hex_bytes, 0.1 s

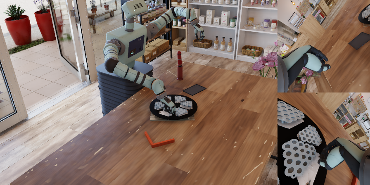R 126 966 1467, -3 100 2, 76 4 -65, 0, tips 15 31 91, 16 45 92, 6 38 53. L 409 712 2079, 0 100 0, -68 0 73, 10, tips 13 -27 105, 18 -51 105, 3 -50 105. Base. Camera 1007, -3 48 88, 100 7 0

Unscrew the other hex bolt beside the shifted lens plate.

8008008008017FB6ACFFF800800800800800800800800800800800800800800800DF7800800800800800800800800800800800800
